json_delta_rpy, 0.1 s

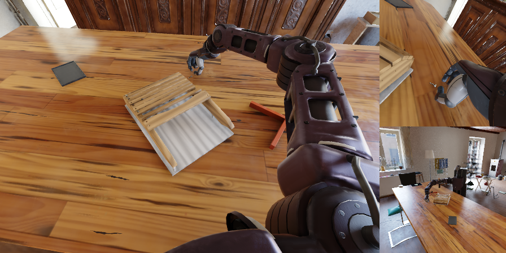R 646 -283 16, -4 20 -98, 98 19 0, 5, tips 15 27 91, 15 52 91, 5 37 62, -8 34 55, -18 33 50. Base. Head -24 53. Camera 119 -33 429, 55 -24 -80, -41 -91 0

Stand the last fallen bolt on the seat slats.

{"arm": {"position": {"x": -0.9, "y": 4.3, "z": -3.7}, "grip": 0.06}}
